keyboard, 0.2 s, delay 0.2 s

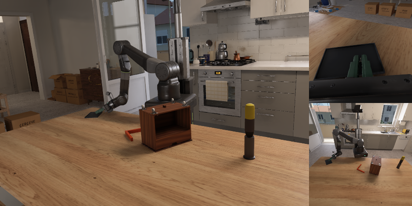R -468 486 1900, -91 40 10, 11 0 99, 6. Base. Camera 503, -2 23 97, 100 7 0

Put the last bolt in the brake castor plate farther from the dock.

> d7 r24 s14 k1 q7 x4
